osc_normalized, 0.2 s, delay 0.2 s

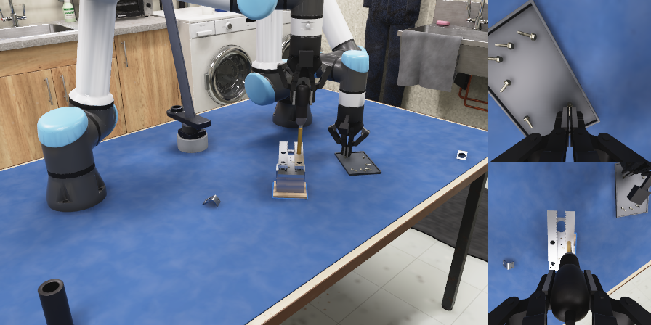R 414 60 258, 0 -1 -100, 71 71 -1, 35. L 396 301 28, 0 0 -100, -90 -43 0, 2. Camera 1119 -760 592, -68 59 -44, 66 75 -1

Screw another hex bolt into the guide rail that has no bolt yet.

[0.000, 0.000, 0.000, 0.000, 0.000, 0.000, 0.42, 0.000, 0.000, 0.000, 0.000, 0.000, 0.000, 1.00]
